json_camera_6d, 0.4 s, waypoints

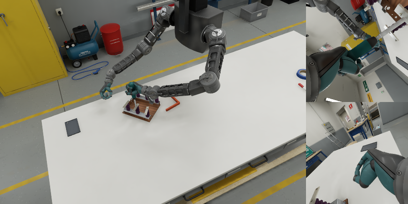R -342 -20 1785, 46 86 -22, -88 41 -24, 0, tips 18 39 106, 19 51 108, 7 43 70, -10 41 62. L -196 -69 1549, -96 26 -8, 23 66 -71, 0, tips 36 -63 103, 20 -36 69, 5 -35 69, -9 -33 63. Base. Camera 1340, -8 -69 -71
{"right": {"position": [-0.342, -0.020, 1.785], "rotation": [0.112, -0.305, -0.946, -0.883, 0.406, -0.235], "gripper": 0.000, "thumb": [0.018, 0.039, 0.106], "index": [0.019, 0.051, 0.108], "middle": [0.007, 0.043, 0.070], "ring": [-0.010, 0.041, 0.062]}, "left": {"position": [-0.196, -0.069, 1.549], "rotation": [0.135, 0.706, 0.696, 0.234, 0.660, -0.714], "gripper": 0.000, "thumb": [0.036, -0.063, 0.103], "index": [0.020, -0.036, 0.069], "middle": [0.005, -0.035, 0.069], "ring": [-0.009, -0.033, 0.063]}, "base": [0.000, 0.000, 0.000]}

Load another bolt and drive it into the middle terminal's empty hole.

{"right": {"position": [-0.342, -0.020, 1.784], "rotation": [0.112, -0.306, -0.946, -0.883, 0.406, -0.236], "gripper": 0.000, "thumb": [0.018, 0.040, 0.106], "index": [0.020, 0.049, 0.107], "middle": [0.007, 0.043, 0.069], "ring": [-0.010, 0.041, 0.062]}, "left": {"position": [-0.193, -0.069, 1.549], "rotation": [0.134, 0.706, 0.696, 0.235, 0.659, -0.714], "gripper": 0.000, "thumb": [0.035, -0.065, 0.102], "index": [0.021, -0.044, 0.057], "middle": [0.005, -0.046, 0.060], "ring": [-0.009, -0.042, 0.054]}, "base": [0.000, 0.000, 0.000]}
